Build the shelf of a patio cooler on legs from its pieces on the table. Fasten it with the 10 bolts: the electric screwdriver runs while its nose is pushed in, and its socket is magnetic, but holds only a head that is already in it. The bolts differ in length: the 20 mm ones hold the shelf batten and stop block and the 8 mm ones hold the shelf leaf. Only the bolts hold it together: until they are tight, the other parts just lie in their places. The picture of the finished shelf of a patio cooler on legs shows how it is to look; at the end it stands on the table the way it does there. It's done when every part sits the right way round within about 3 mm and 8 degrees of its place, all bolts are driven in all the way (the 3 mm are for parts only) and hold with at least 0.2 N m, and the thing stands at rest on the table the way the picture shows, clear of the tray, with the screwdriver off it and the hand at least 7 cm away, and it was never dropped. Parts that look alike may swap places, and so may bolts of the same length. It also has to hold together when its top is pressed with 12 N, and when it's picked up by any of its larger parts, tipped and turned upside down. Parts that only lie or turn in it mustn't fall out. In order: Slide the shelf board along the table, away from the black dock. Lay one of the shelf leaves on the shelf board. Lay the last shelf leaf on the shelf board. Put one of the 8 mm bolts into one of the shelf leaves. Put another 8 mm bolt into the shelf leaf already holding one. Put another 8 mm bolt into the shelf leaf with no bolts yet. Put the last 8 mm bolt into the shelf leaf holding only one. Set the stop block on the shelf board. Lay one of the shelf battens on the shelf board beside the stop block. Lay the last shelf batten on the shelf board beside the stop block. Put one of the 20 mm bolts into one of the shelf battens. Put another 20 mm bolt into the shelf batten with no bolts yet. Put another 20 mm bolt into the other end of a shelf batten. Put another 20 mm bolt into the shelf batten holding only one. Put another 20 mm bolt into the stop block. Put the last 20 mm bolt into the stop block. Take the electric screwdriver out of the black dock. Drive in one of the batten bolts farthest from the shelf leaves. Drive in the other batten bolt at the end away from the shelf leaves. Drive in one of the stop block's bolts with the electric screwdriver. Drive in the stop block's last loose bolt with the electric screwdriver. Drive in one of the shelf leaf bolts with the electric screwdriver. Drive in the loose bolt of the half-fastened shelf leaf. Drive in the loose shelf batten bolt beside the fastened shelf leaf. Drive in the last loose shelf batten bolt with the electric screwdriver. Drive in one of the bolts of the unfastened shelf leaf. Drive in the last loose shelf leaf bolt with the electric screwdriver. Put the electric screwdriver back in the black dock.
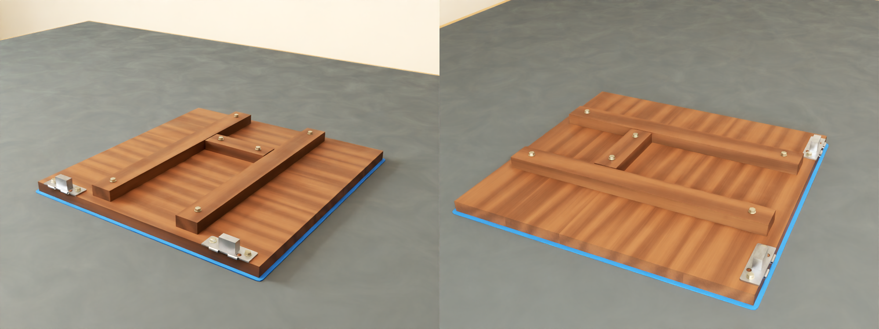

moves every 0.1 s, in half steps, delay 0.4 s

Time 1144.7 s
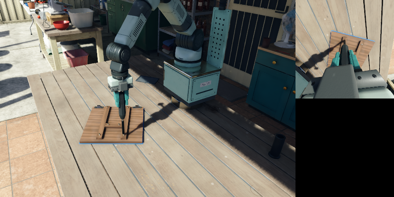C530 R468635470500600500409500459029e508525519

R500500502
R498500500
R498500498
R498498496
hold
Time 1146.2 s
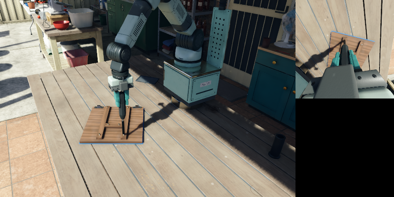C530 R469635470500600499409500459029e508525519

hold
hold
R500500498
hold
R500500500
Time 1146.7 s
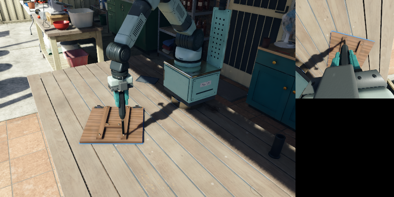C530 R468635470500600499409500459029e508525519

hold
hold
hold
hold
Re474504521
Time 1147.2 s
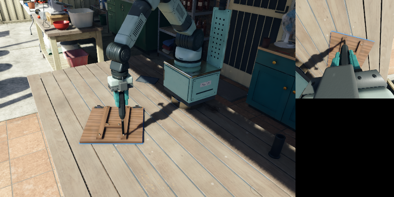C530 R468635470500600499409500459029e508525519

hold
hold
R502504500
R502506500
R502508500
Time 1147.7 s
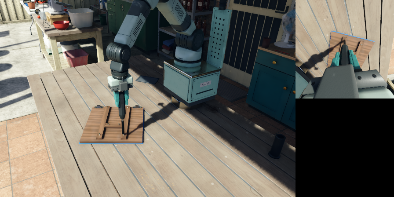C530 R468635470500600499409500459029e505525522

hold
R502508500
R502508500
hold
hold
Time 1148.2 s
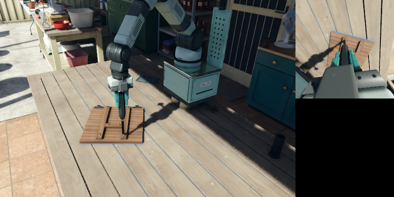C530 R468636470500600500409500459029e505525522

R502508498
hold
hold
hold
hold
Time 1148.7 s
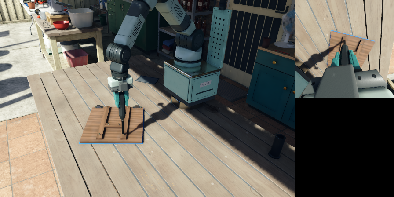C530 R468636470500600501409500459029e505526521

hold
R502504498
R502502498
R502500498
hold
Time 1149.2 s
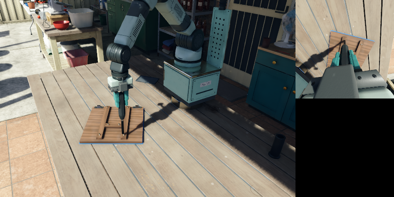C530 R468636470499600500409500459029e505526521

R502500500
hold
R500498502
hold
R498498502
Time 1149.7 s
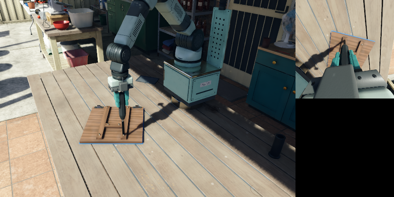C530 R468636470500600500409500459029e505525522

R498498500
R496498498
R498498496
R500500498
R502500498
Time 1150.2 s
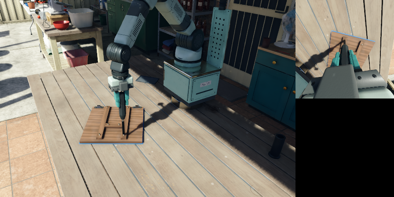C530 R468636470500600499409500459029e505525522

R502500500
hold
hold
R500498500
hold
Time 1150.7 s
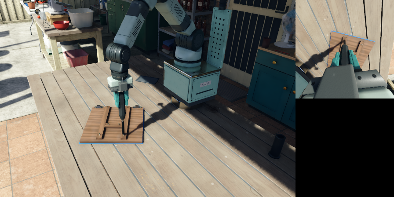C530 R468636470500600500409500459029e505526522

hold
hold
R500500500
hold
hold
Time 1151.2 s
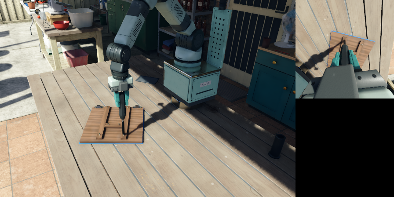C530 R468636470500600500409500459029e505525522

hold
hold
hold
Re482504512
hold
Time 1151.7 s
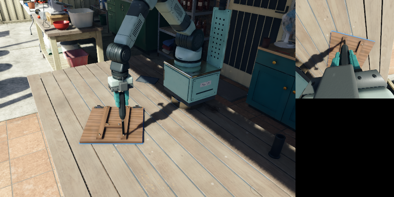C530 R468636470500600500409500459029e505525522

hold
hold
R500502500
hold
R500504500
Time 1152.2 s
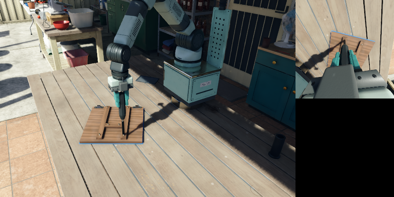C530 R468636470500600500409500459029e503526524

R500506500
R500506500
R500506500
hold
hold
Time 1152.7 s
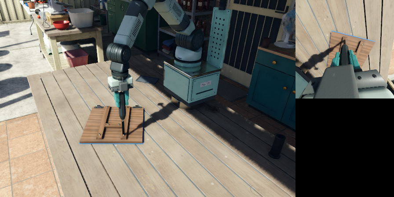C530 R468636470500600500409500459029e503526523

hold
hold
hold
hold
hold
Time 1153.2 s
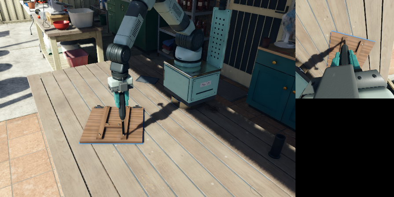C530 R468636470500600500409500459029e503526523

R500506500
hold
R500508500
hold
hold
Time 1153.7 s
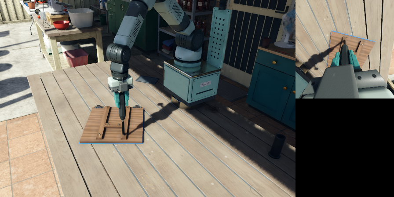C530 R468636470500600500409500459029e503526523

R500506500
hold
hold
R500506500
hold
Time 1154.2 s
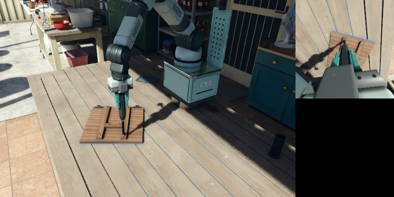C530 R468637470500600500409500459029e503526523

hold
hold
R500506500
hold
hold
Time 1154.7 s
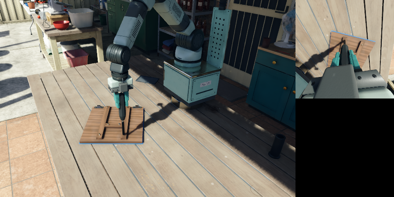C530 R468637470500600500409500459029e503526523

R500506500
hold
hold
R500506500
hold
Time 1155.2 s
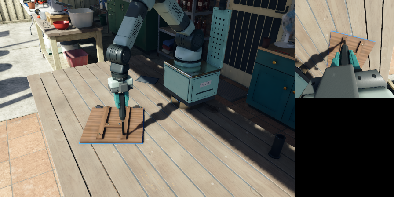C530 R468637470500600500409500459029e503526523

R498506500
hold
R500506500
hold
R500506500
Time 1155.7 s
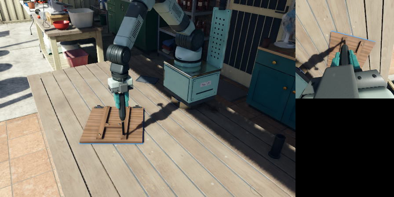C530 R468637470500600500409500459029e503527523

hold
R500506500
R500508500
hold
hold
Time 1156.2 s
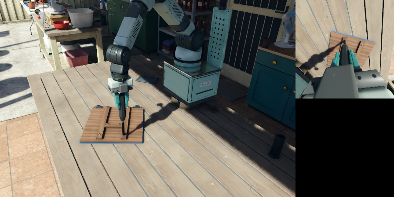C530 R468637470500600500409500459029e502527523

hold
hold
hold
R500506500
hold
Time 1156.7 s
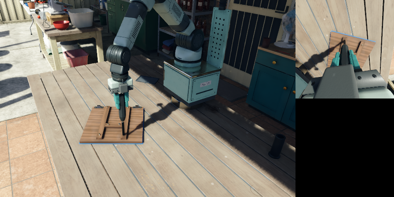C530 R468638470500600500409500459029e502527523

hold
R500506500
hold
hold
R500508500
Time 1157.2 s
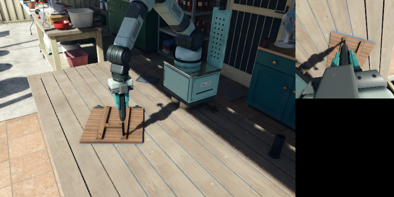C530 R468638470500600500409500458029e502527523

hold
hold
hold
R498508500
hold
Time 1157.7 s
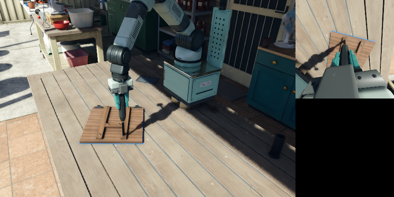C530 R468638470500600500409500459029e502527523

hold
hold
hold
hold
hold
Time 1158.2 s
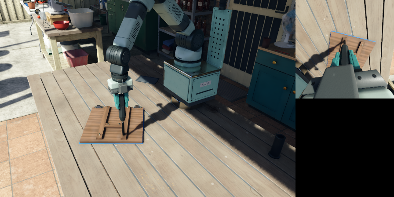C530 R468638470501600500409500459029e502527523

hold
hold
hold
hold
hold
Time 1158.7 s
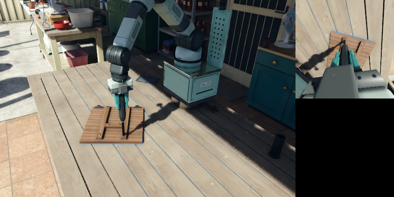C530 R468638470501600500409500459029e502527523

hold
R500502500
R500486502
R492474502
R472470501
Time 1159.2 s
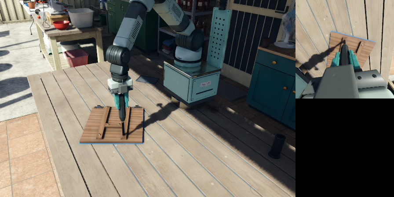C530 R468638470501600500409500459029e502527523

R446472499
R422480500
R406486498
R406492496
R416498496
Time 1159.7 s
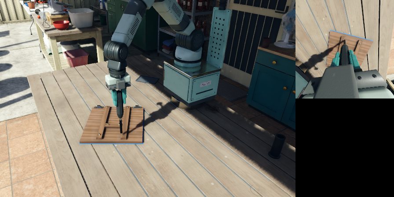C530 R463633470500600499409500459029e501527525

R444506497
R466512499
R486512500
R496508500
R500506502
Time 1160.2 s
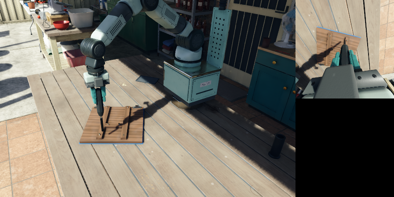C530 R442631470500600500409500459029e492535525

hold
hold
R502498500
hold
hold
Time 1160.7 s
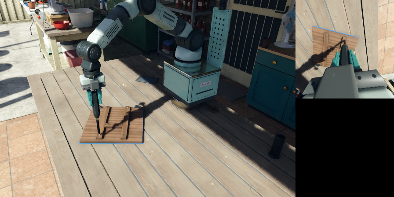C530 R440634470500600499409500459029e489539524

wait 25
R500500500
R500504500
hold
R500502500
R500502500
R500504498
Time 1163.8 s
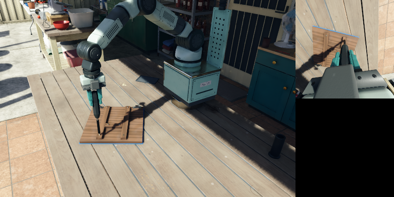C530 R440635470500600499409500459029e489539524

hold
R500506500
R500508500
hold
R502506500
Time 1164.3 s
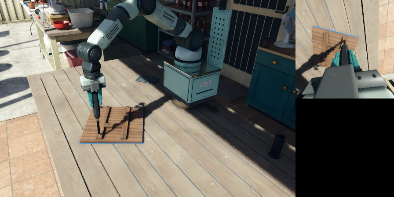C530 R440635470500600499409500459029e489539524

R502508502
hold
R502506500
R502508500
hold
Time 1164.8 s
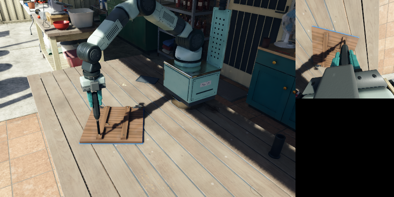C530 R440636470500600500409500459029e489540524

hold
hold
hold
R500508500
hold
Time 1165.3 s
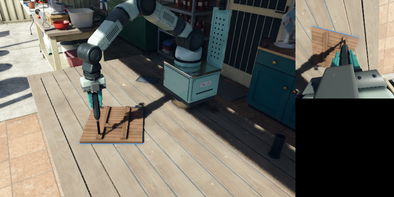C530 R440636470500600500409500459029e489540523

hold
R502506500
hold
hold
R502508500
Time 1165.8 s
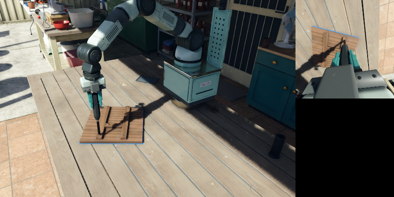C530 R440637470500600500409500459029e489540523

hold
hold
hold
hold
hold
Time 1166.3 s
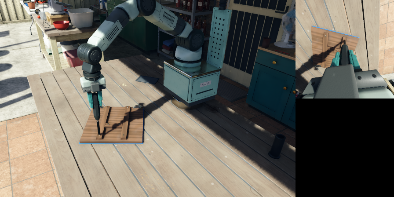C530 R440637470500600500409500459029e489540523

R500508500
hold
hold
hold
hold
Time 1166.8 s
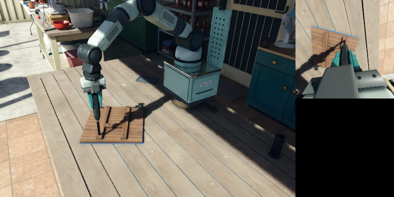C530 R440637470500600500409500459029e489540523

R502508502
hold
hold
hold
hold
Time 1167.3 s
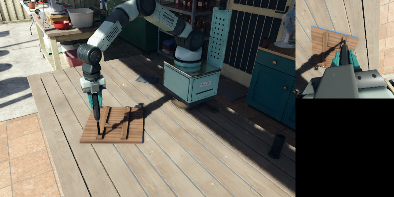C530 R440637470500600500409500459029e489540523

R502508500
hold
hold
hold
hold
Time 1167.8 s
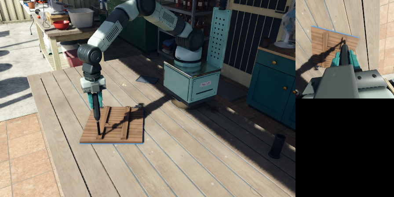C530 R440637470500600499409500459029e489540523

hold
hold
R502508500
hold
hold
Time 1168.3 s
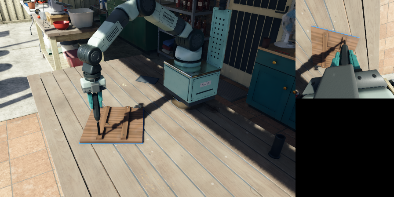C530 R440638470500600499409500459029e489540523

R502508500
hold
hold
R502508500
hold
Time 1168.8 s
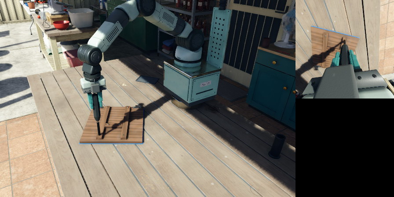C530 R440638470500600500409500459029e489540523

hold
hold
hold
hold
hold
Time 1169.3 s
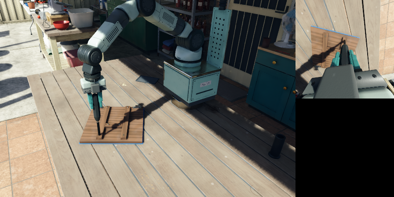C530 R440638470500600500409500459029e489541523

hold
hold
hold
hold
hold
